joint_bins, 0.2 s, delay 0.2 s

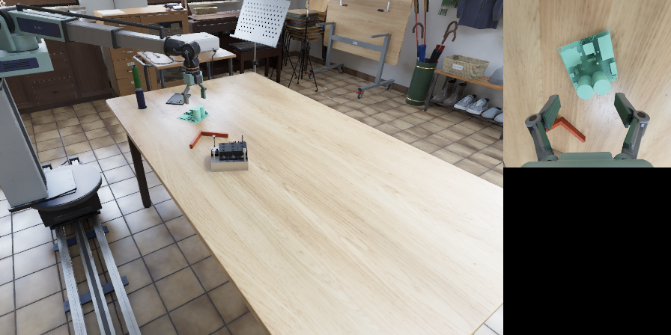R joints 45 85 213 213 0 -84 -149, 678 -620 858, 0 0 -100, 97 25 0, 88. Torso joints 680. Base. Camera 150 -1987 1428, 44 71 -55, 85 -52 1

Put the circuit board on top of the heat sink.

128 126 129 129 128 130 116 233 128 128 128 128
